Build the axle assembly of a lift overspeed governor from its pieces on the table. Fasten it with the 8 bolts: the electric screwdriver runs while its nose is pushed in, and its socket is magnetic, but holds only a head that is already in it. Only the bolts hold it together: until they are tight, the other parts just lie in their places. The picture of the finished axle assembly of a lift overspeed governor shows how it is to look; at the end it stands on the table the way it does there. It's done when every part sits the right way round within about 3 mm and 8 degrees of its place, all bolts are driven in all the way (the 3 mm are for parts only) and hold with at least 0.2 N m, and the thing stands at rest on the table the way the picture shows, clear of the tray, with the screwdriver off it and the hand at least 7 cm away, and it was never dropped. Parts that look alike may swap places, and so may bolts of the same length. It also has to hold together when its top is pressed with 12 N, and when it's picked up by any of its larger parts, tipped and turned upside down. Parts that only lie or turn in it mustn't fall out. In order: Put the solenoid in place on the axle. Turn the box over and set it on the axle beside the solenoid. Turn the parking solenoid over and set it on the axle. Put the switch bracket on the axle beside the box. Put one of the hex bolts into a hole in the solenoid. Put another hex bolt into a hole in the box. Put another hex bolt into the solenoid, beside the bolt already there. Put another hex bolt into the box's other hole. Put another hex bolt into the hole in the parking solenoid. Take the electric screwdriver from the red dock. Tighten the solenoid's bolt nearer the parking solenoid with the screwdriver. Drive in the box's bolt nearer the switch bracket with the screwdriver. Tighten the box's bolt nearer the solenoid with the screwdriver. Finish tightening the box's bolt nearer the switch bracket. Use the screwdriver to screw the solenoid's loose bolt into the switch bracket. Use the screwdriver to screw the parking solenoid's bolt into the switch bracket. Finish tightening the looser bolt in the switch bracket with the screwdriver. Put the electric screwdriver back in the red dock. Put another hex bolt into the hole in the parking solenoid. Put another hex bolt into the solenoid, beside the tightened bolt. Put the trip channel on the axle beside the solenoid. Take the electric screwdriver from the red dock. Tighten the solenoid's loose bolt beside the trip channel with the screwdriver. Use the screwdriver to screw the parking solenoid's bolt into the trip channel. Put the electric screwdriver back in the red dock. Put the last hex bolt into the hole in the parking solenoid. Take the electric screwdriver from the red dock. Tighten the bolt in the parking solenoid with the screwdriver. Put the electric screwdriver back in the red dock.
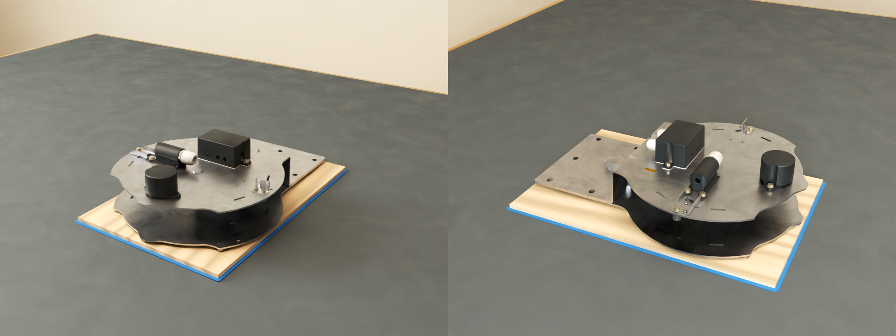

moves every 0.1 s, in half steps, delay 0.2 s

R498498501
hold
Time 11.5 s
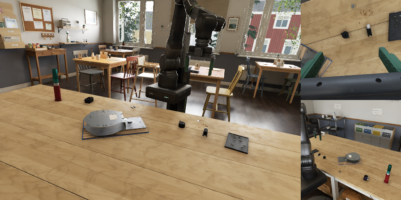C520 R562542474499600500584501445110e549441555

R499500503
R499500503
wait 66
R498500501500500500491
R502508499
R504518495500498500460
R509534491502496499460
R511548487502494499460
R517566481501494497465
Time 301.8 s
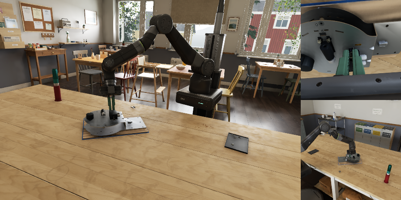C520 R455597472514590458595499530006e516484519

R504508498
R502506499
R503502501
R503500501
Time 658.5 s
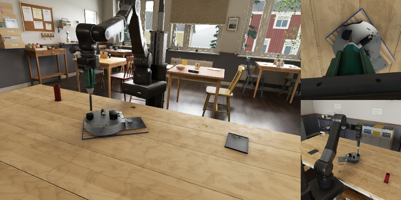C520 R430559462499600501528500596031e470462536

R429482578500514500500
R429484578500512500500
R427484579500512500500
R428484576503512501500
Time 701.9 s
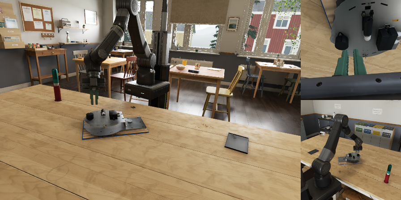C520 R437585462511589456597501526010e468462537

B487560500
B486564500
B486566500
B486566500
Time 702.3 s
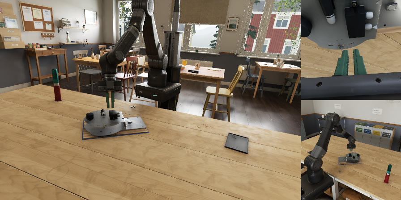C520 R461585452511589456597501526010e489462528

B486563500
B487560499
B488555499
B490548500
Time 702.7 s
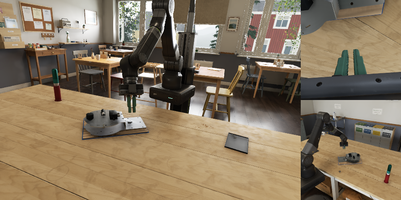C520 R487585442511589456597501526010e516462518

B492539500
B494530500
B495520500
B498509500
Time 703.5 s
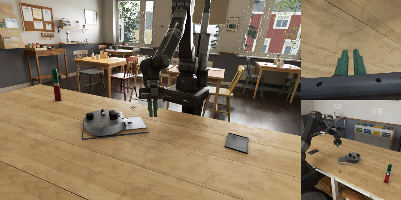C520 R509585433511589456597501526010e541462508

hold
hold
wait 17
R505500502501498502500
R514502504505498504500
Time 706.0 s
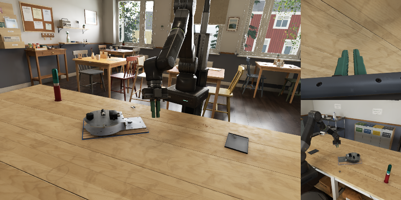C520 R513586434508591460596505529010e544462507

R587520513526480527500
R591520516527480528500
R591520516527480528500
R591518516528478530500
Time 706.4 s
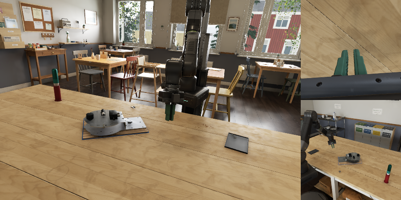C520 R529590436495597478589514543014e556461503

R590518518530478529500
R589518517529480527500
R590518514527480528500
R590518514529478527503
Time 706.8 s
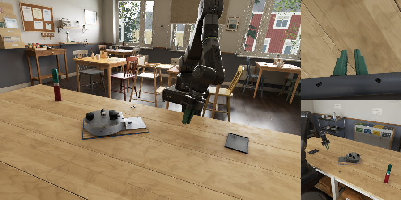C520 R549595439476597497577521560014e573465498

R590516514529478527500
R588516515529478527500
R590514514529480527500
R591512511528480530496
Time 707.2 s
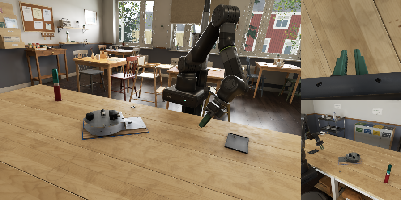C520 R569598442455589511561522576017e591473493

R593512510528478530500
R591514511529478527500
R586514511529480527506
R584514511529480527500
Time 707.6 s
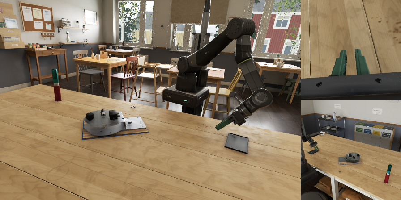C520 R589601444434573519544516589017e611486490

R576516508526480527500
R563518506523482524500
R544520505516488516500
R530522504
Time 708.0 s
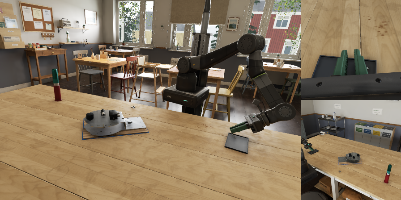C520 R607605445418554521528504596013e628503489

R516520505
R506516503500500500500
R500508500
hold
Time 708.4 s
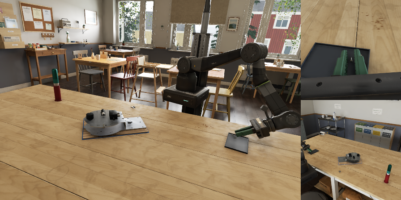C520 R613609446415548521524501597013e635513490

R498500501
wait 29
R499500503
R498504501
R498508501
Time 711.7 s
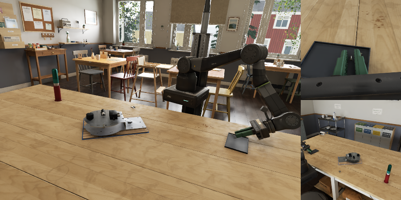C520 R613610446415548521524500597013e635514490

R498510501
R498510501
R498506501
R498502501
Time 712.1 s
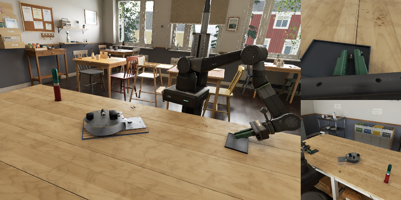C520 R612612446415548521524500597013e635516489

hold
R498500501502498499497
hold
R499500503500500500500
hold
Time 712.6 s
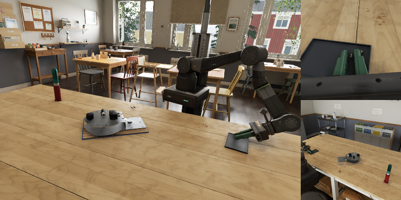C520 R612613446415548521524500597013e636516489

hold
R498500501499500498497
hold
R498500501500500500500
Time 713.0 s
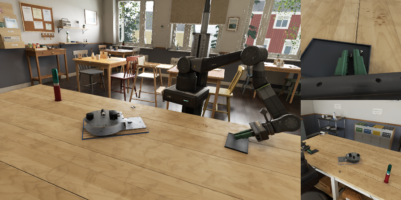C520 R612613446415548521524500597010e636517489

hold
hold
hold
hold
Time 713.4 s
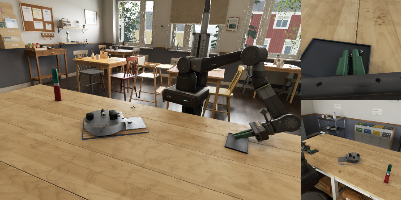C520 R612613446415548521524500597007e636517489

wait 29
R498498501500500500497
R498494501
R497486502
R492476502
R482472505499502498500
R466470510493506495500
R450470514487512493500
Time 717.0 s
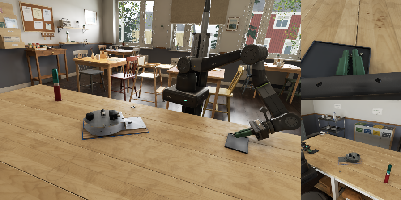C520 R612610446415548521524500597006e635514489

R430474518483518491500
R414480523480522488500
R405484523477524488500
R402486525477524488500
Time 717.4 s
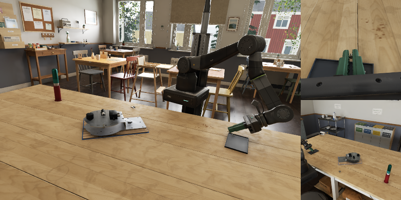C520 R601605448419554524532506595006e628502489

R400486526477524488500
R399486524477524488500
R401486523479524487500
R401488523479524487500
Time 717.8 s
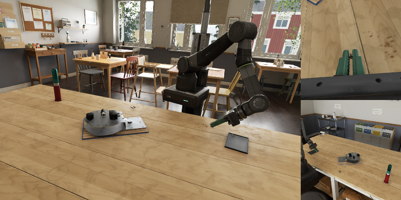C520 R580602453429565527549518585006e612488489

R399488524477524488500
R399490524477524488500
R400492526477526488500
R400492526477526488500
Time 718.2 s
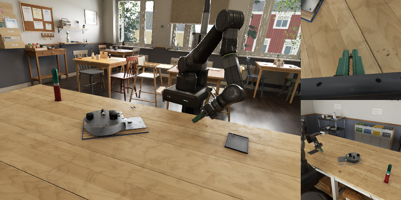C520 R558599458441576527566525571006e594476490

R401490523477524488500
R400490521475524489500
R402490520476524490500
R403492522478524489500
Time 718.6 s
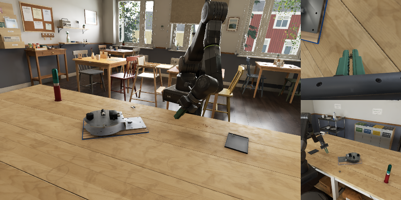C520 R537598463454586524580528553006e575469494

R402492520477524488500
R400492521477524488500
R400492521477524488500
R400494521477524488500
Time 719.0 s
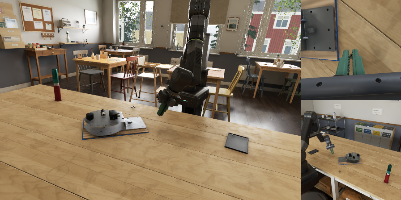C520 R515597467466593515591528532006e557464500

R399492520475524489500
R398492518476524490500
R398494518478524489500
R398496518477524488500
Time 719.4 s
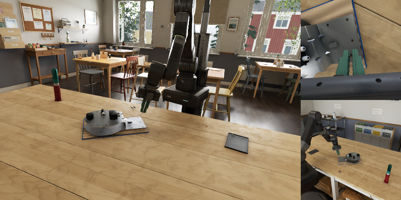C520 R493596471477597504597522510006e541462508

R397494521477524488500
R399494520477524488500
R401496519478524489500
R407498518480524488500
